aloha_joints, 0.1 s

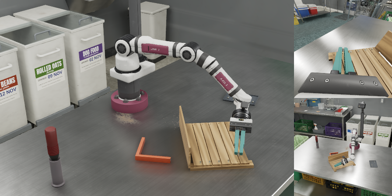R joints -13 81 51 -104 75 -74, 627 -76 53, 46 -81 -38, -87 -49 0, 6. Camera 1293 -1259 952, -61 65 -45, 74 67 -3
[-0.230, 1.407, 0.893, -1.823, 1.304, -1.291, 0.08]

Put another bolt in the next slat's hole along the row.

[-0.221, 1.434, 0.863, -1.825, 1.291, -1.291, 0.00]
